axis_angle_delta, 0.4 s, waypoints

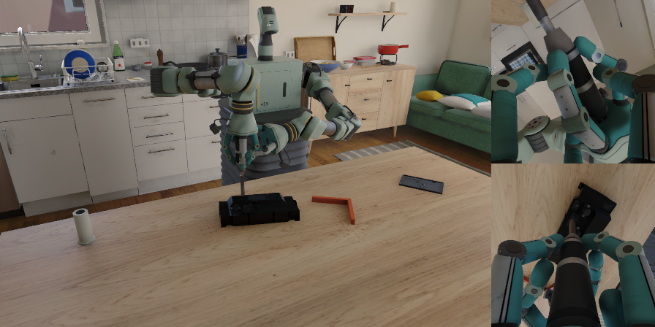R 522 -336 213, 1 -4 -100, -94 33 -2, 24, tips 0 -20 145, 17 9 145, -17 10 145. L 512 -331 247, 8 -99 -14, 100 8 -1, 53, tips 0 35 147, 30 -17 146, -29 -17 146. Base. Camera 1375 -708 625, -83 38 -41, 42 91 -1

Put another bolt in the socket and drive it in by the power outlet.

right position: 0.0 0.0 -0.2; rotation: -0.83 -0.55 -0.03 0.3; gripper: 0.9; thumb: 0.0 2.2 -1.2; index: -2.7 -1.6 -1.8; middle: 2.5 -1.7 -1.7
left position: -0.4 5.3 0.9; rotation: 0.43 0.90 0.02 0.1; gripper: 5.9; thumb: 0.0 0.1 0.0; index: 0.0 0.0 0.0; middle: -0.8 -0.1 0.1
base: 0.0 0.0 0.0
